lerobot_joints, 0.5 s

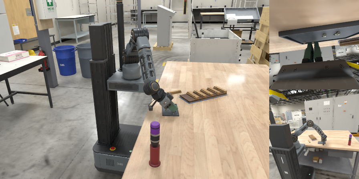R joints 62 48 98 69 47 -132, 416 -386 30, 69 18 -70, -25 97 0, 6. Torso joints 432. Base. Camera 471 -1516 616, -23 89 -38, 97 24 -3
{"j1.pos": 61.6, "j2.pos": 47.8, "j3.pos": 97.8, "j4.pos": 69.4, "j5.pos": 47.3, "j6.pos": -131.8, "grip.pos": 6, "t1.pos": 431.6, "forward.pos": 0.0, "left.pos": 0.0, "turn_left.pos": 0.0}

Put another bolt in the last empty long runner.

{"j1.pos": 59.8, "j2.pos": 43.1, "j3.pos": 102.4, "j4.pos": 70.9, "j5.pos": 44.1, "j6.pos": -121.8, "grip.pos": 0, "t1.pos": 431.6, "forward.pos": 0.0, "left.pos": 0.0, "turn_left.pos": 0.0}
